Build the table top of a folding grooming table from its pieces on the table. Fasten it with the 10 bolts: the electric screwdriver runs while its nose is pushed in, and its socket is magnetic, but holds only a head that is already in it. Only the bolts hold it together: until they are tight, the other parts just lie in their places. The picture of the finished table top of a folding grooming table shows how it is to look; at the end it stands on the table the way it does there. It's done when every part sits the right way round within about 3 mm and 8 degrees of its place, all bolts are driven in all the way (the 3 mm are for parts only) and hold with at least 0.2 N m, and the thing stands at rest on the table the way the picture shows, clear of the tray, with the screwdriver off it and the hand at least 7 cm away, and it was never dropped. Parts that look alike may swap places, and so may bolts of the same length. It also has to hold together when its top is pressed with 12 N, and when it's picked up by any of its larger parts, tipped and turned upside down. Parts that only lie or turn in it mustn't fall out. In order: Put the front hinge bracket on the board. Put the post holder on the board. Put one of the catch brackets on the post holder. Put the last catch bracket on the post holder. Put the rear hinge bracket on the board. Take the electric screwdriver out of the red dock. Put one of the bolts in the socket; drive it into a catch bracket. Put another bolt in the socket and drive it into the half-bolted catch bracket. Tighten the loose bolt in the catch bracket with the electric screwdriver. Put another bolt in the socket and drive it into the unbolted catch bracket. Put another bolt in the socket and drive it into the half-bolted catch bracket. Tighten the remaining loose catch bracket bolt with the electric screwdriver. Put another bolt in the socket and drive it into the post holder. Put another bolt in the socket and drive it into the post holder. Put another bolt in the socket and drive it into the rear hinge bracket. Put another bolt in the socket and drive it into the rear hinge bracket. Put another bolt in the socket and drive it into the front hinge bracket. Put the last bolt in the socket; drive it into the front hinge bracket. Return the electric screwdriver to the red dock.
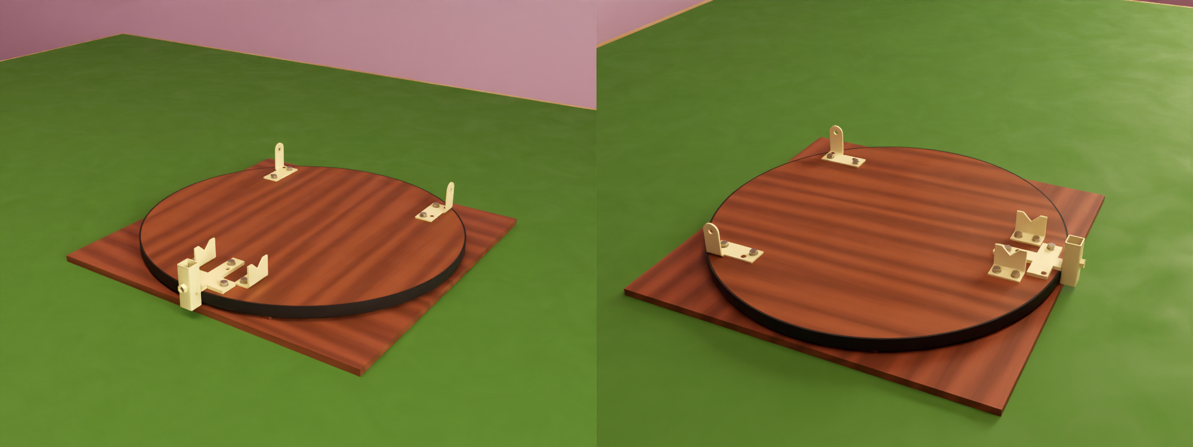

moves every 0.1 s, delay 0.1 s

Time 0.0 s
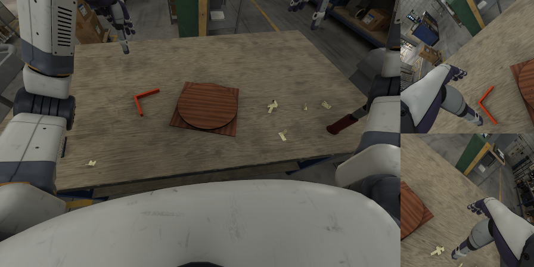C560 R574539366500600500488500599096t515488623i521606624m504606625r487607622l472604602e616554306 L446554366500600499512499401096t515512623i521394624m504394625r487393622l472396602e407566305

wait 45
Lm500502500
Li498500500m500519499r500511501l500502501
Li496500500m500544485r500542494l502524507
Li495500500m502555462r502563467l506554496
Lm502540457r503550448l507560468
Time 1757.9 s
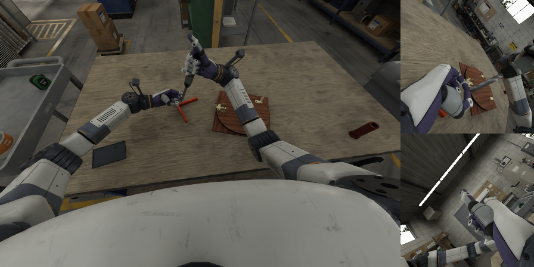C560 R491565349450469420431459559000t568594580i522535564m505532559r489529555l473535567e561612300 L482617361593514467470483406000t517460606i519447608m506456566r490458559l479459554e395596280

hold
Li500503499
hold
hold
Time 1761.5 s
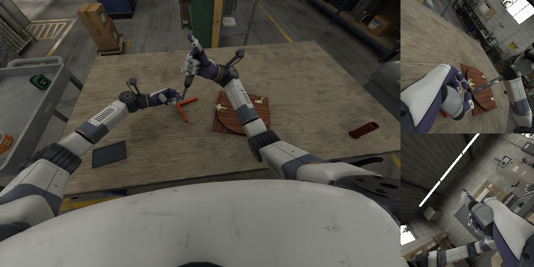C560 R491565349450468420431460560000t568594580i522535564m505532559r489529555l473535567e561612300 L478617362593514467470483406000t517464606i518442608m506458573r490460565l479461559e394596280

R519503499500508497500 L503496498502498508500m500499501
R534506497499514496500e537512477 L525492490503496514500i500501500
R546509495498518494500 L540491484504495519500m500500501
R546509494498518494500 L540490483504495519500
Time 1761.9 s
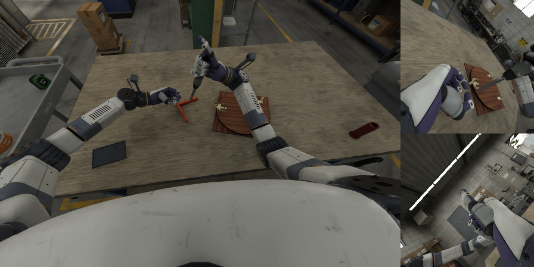C560 R500567349438469428438463569000t568594580i522535564m505532559r489529555l473535567e569615295 L482616361592528471476482405000t517464606i519442608m506457574r490460566l478461559e390590280

R535507496499514495500 L530492486504496515500
R524504498499510497500 L520494491503497510500
R519503498499509497500 L516496494502497509500
R518503497499508497500 L516496493501498509500e509454522
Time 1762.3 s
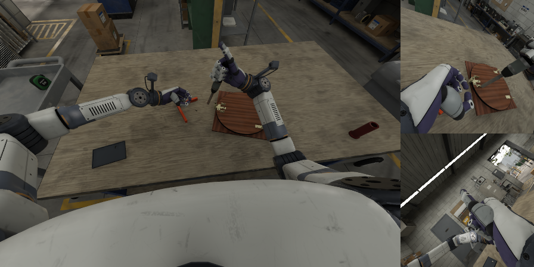C560 R513570348423472442450469581000t568594580i522535564m505532559r489529555l473535567e583619283 L493614356586547478485483403000t517464606i519442608m506457574r490460566l478461559e387572289

R521503497499508498500 L518495491501498509500t500499500
R527505496499511497500 L524495488502497511500
R534508495499514495500 L531494486503496515500
R542509495498517494500e534499462 L537491485504494518500t500501500i500501499
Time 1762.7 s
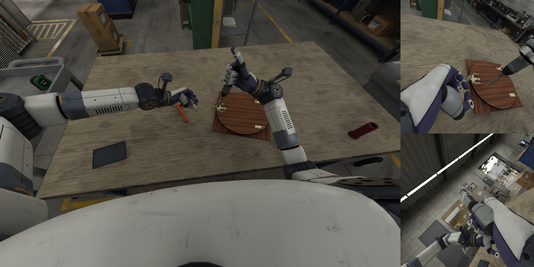C560 R522572347415474454461473588000t568594580i522535564m505532559r489529555l473535567e590620274 L501614352579559483490484402000t517463606i519442608m506457574r490460566l478461559e390562295

R548510494498520494500 L543489484505493521500t500499500i500501500
R552510494497522493500 L547489483506493522500t500500499i500501500
R552510493497522493500 L547489483505494522500t501497499i501503499m500500498r500499499l501499499
R549510494498521493500 L543491483504495520500t500499500i500501500m500499500r500500501l501500500
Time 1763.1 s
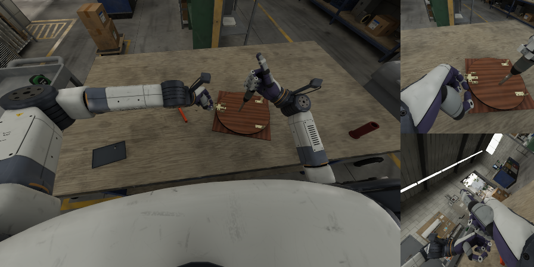C560 R539576346404480478482478596000t568594580i522535564m505532559r489529555l473535567e603618257 L515610347562578493502489401000t517463606i519443608m506457574r490460566l478461559e405564305

R543511495498519493500 L537493485504496518500t500500501r500500501e561480524
R535512497498516494500 L530494488504496515500m500500501l500500501
R522517499499510497500e500497478 L524495490503496512500i500499500
R511521500499505498500 L517496492502497509500
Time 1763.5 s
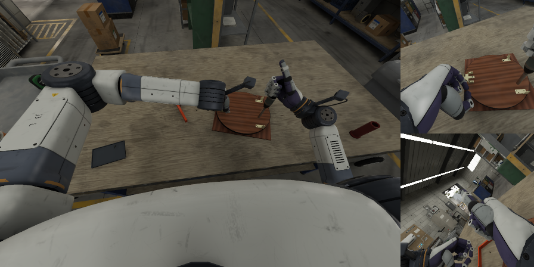C560 R558581345401490508509482598000t568594580i522535564m505532559r489529555l473535567e609615240 L531606340539592502511498401000t518462606i519444608m506456574r490460566l479461560e429557314

R503520500 L508499496501499505500
R499515500 L502500499
hold
hold
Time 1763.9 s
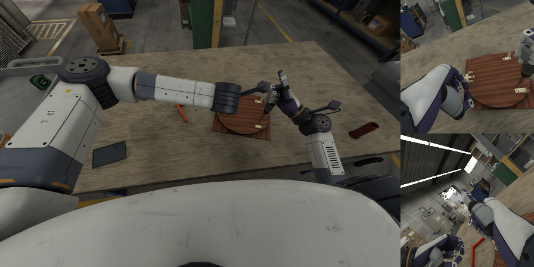C560 R560589345401490510512483598000t568594580i522535564m505532559r489529555l473535567e606617236 L534606339533594504513500401000t518462607i519443608m506457574r490460566l479461560e438555316

hold
hold
hold
hold
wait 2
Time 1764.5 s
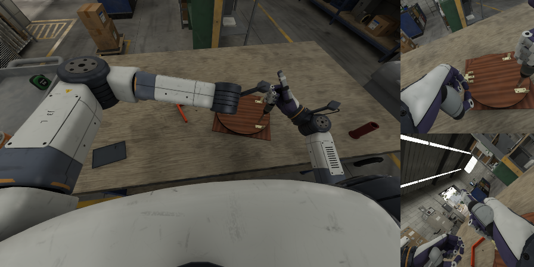C560 R560589345401490510511483598000t568594580i522535564m505532559r489529555l473535567e606617236 L534606339533594504513500401000t518462607i519443608m506457574r490460566l479461560e438555316

hold
hold
R500500500
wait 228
R500495499 L496503503500502500500
R500485499 L487508511500506501500
R500475500 L476515519500511502500
R499469501 L470520525501514502500
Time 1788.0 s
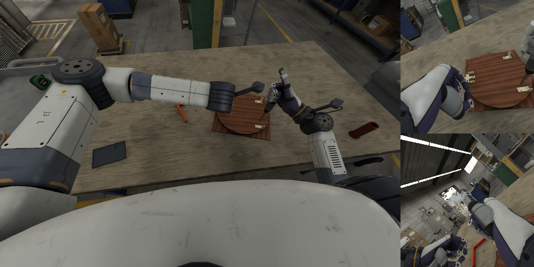C560 R560585345401490510511483598000t568594580i522535564m505532559r489529555l473535567e607616236 L531609342533595502507500400000t518462607i519443608m506457574r490460566l479461560e435555316

R499467501 L466523528501516502500e463502492
R500468500e518486507 L465523531501517503500
R501473500 L464522532501518503500
R501478500 L465522532501518503500
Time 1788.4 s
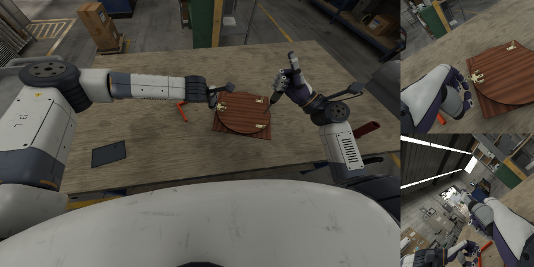C560 R560572345401491510511483598000t568594580i522535564m505532559r489529555l473535567e614611239 L518617353528596496484501401000t518462607i519443608m506457574r490460566l479461560e421555312

R500486500 L464525531501518503500
R499492500 L465524532501517502500
R500497500 L466523531502517502500
L468522529502516502500
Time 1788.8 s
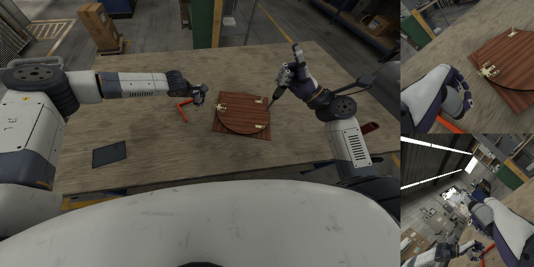C560 R560567345401491510511483598000t568594580i522535564m505532559r489529555l473535567e617608241 L503628366523597490460500408000t518462607i519443608m506457574r490460566l479461560e413555310

L474523523502513502500
L483527515501508502500
L492528507e506518500
L497524503
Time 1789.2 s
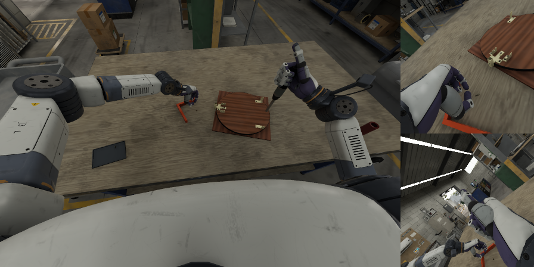C560 R560567345401490510511483598000t568594580i522535564m505532559r489529555l473535567e617608241 L494638374519597488446501416000t518462607i519443608m506457574r490460566l479461560e413560309

L499517501501501500500
L500508500
L500502500500500500500
L500500499
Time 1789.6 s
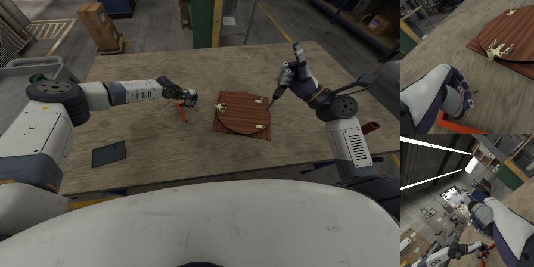C560 R560567345401490510511483598000t568594580i522535564m505532559r489529555l473535567e617607241 L494643375519597489445501417000t518462607i519443608m506457574r490460566l479461560e414564309

hold
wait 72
L500500500
L504504499500502500500
L510509499500504500500
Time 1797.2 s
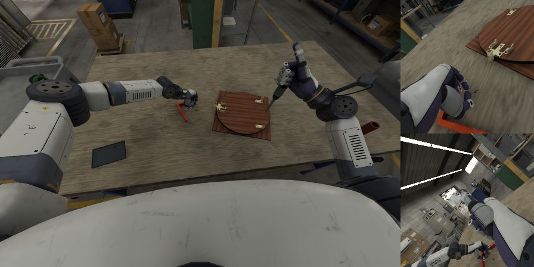C560 R560567345401490510511483598000t568594580i522535564m505532559r489529555l473535567e617607241 L494643375519597488445501416000t518462607i519443608m506457574r490460566l479461560e414564309

L510514498500504500500
L506515500500503500500
L502511500
hold
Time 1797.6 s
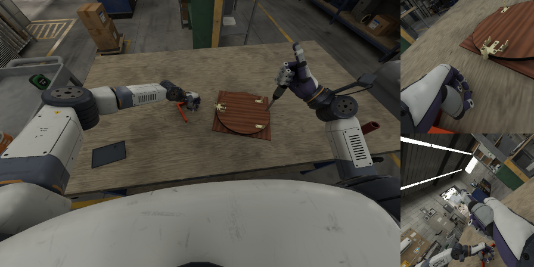C560 R560567345401490510511483598000t568594580i522535564m505532559r489529555l473535567e617607241 L497649375518597487441500419000t518462607i519443608m506457574r490460566l479461560e418569309

hold
hold
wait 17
L500502499
L499504499
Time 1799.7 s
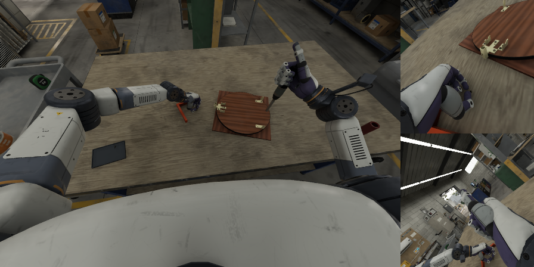C560 R560567345401490510511483598000t568594580i522535564m505532559r489529555l473535567e617607241 L497649375519597487441501419000t518462607i519443608m506457574r490460566l479461560e418570309

L499505500
L499505501
L500505500
L500500500
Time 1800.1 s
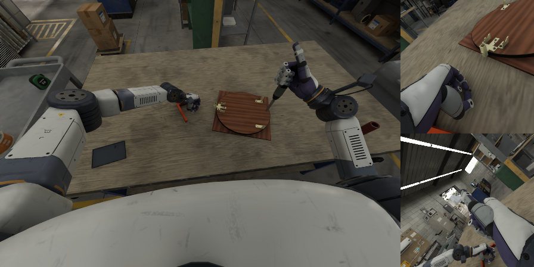C560 R560567345401490510511483598000t568594580i522535564m505532559r489529555l473535567e617607241 L497651375519597487441501419000t518462606i519443608m506457574r490460566l479461560e419571309

hold
hold
L500500499
hold
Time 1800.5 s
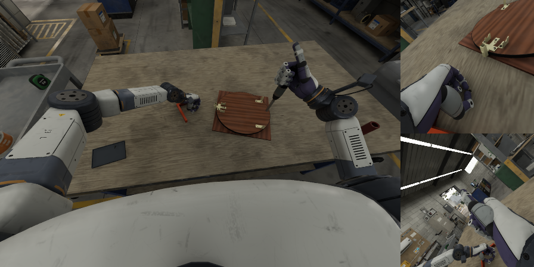C560 R560567345401490510511483598000t568594580i522535564m505532559r489529555l473535567e617607241 L497651375519597487441501419000t518462606i519443608m506457574r490460566l479461560e419572309

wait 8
Lt500501500
hold
hold
hold
hold
hold
hold
L500501500
Lt500496500i500505500
hold
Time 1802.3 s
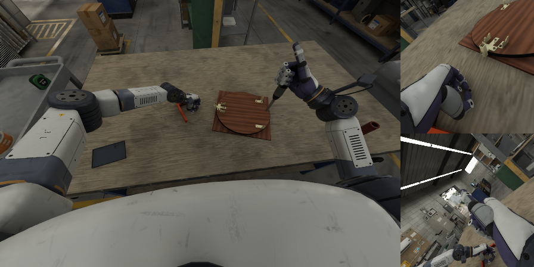C560 R560567345401490510511483598000t568594580i522535564m505532559r489529555l473535567e617607241 L497651375519597487441501419000t518463606i519443608m506457574r490460566l479461560e419572309

Li501505500
Lt500496500
Lt500499499i500502499m500500499r500500499l500500499
Lt500498498i500503498m500500497r500500497l500500497
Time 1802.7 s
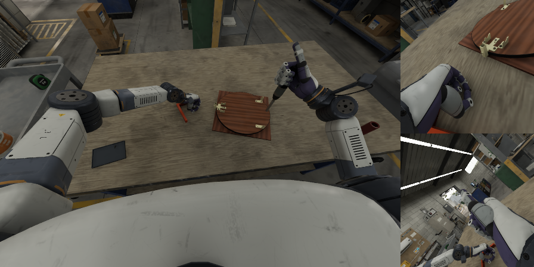C560 R560567345401490510511483598000t568594580i522535564m505532559r489529555l473535567e617607241 L497651375519597487441501419000t518460607i519447609m506457574r490460566l479461560e419572309

Ll501500497
Lm500500497r500500497
Lm500500497r500500497l501499498
L500498499m500500497l500500498
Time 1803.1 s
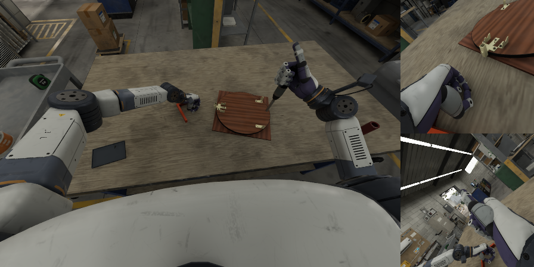C560 R560567345401490510511483598000t568594580i522535564m505532559r489529555l473535567e617607241 L497651375519597487441501419000t517460606i519447608m507457570r490460563l479461557e419572309

L500495499m500500497r500499497l500500498
L500491500l500499498
L500490500m500499498
Lr500499499
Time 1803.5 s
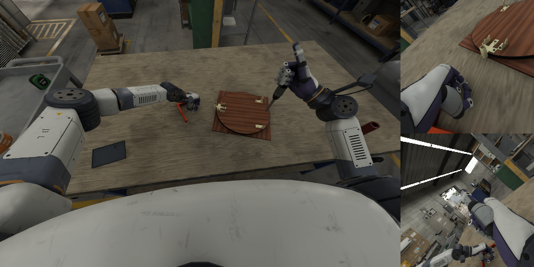C560 R560567345401490510511483598000t568594580i522535564m505532559r489529555l473535567e617607241 L497649374519597487441500419000t517460606i519448608m507456567r490459560l479460554e418570309

L500498500
hold
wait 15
Lt501497499
hold
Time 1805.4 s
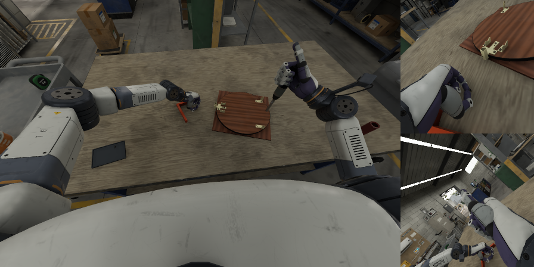C560 R560567345401490510511483598000t568594580i522535564m505532559r489529555l473535567e617607241 L497648374519597487441501419000t517460606i519448608m507456566r490459559l479459553e418570309

hold
hold
hold
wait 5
R495498500500498500500 L500495500
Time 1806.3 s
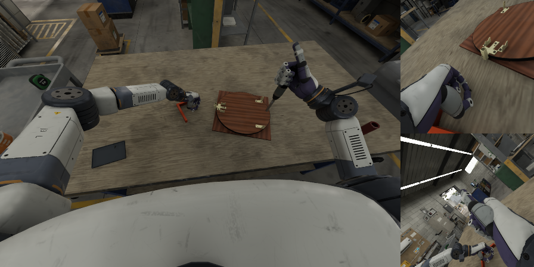C560 R560567345401490510511483598000t568594580i522535564m505532559r489529555l473535567e617607241 L497648374519597487441501419000t518460606i519448608m507456566r490459559l479459553e418570309

R485494502501495502500 L499483500
R473490504501491504500 L497469500499499498500
R462486507502487505500 L494459498496498494500e482482497
R454484508502484506500 L492460495491496487500
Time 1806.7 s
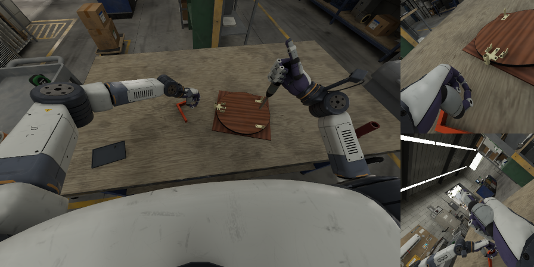C560 R553564346401486501503482598000t567594580i522535564m505532559r489529555l473535567e616609246 L496639374520597486442501419000t518460606i519448608m507456566r490459559l479459553e415566309

R450483509502483507500 L487472492486493479500
R450483509502483507500 L483486489482492474500
R450483508502483506500 L481492488480491472500
R450482508502483507500 L482493487480491471500
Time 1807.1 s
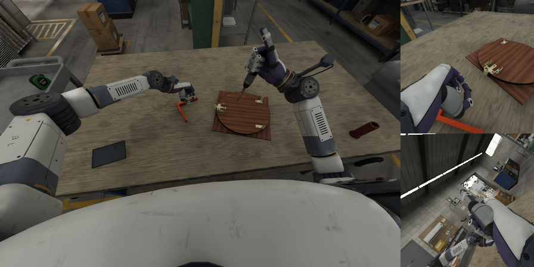C560 R533557349406476476482478596000t567594580i522535564m505532559r489529555l473535567e608613265 L492628370549582471450500414000t518460606i519448608m507456566r490459559l479459553e405569303

R451481507502484507500 L483494487480491471500
R452482507502484507500e460500543 L484495487480491471500
R454484506502485506500 L485495488481491473500
R458485506502486505500 L487496488483492475500
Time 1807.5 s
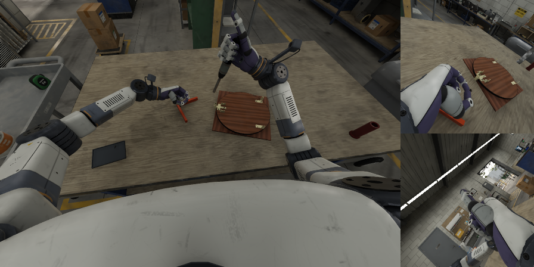C560 R514550351417468454462473588000t567594580i522535564m505532559r489529555l473535567e593614284 L487624365579547461460492409000t518460606i519448608m507456566r490459559l479459553e398584293

R464486505501488505500 L489496488485493478500
R470488505501490504500 L491497490488494482500e500528477
R476491504501492503500 L493497492490495486500e503526479
R482493502501495502500 L496498494493497490500
